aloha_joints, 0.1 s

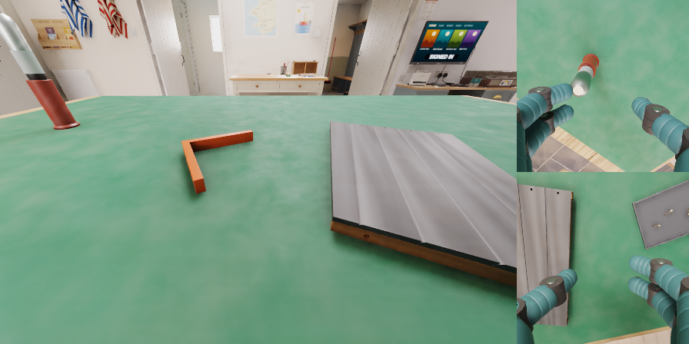R joints 146 114 -107 120 105 -92 138, 396 -401 162, 0 0 -100, -23 -97 0, 49, tips 0 -33 146, 12 32 147, -12 32 147. L joints 128 77 -75 57 -83 111 -130, 586 433 279, 0 0 -100, -77 -64 0, 55, tips 0 37 146, 12 -36 146, -12 -36 147. Torso joints 355. Base. Camera 180 0 137, 84 -1 -54, -1 -100 0
[2.242, 1.351, -1.305, 0.998, -1.451, 1.945, -2.265, 0.44, 0.000, 0.037, 0.146, 0.012, -0.036, 0.146, -0.012, -0.036, 0.147, 2.546, 1.984, -1.875, 2.103, 1.838, -1.608, 2.404, 0.39, 0.000, -0.033, 0.146, 0.012, 0.032, 0.147, -0.012, 0.032, 0.147, 0.355, 0.000, 0.000, 0.000]

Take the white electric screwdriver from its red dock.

[2.243, 1.356, -1.304, 1.008, -1.450, 1.946, -2.258, 0.44, 0.000, 0.037, 0.146, 0.012, -0.036, 0.146, -0.012, -0.036, 0.147, 2.547, 1.990, -1.873, 2.106, 1.837, -1.610, 2.402, 0.39, 0.000, -0.033, 0.146, 0.012, 0.033, 0.147, -0.012, 0.033, 0.147, 0.355, 0.010, 0.017, -0.001]
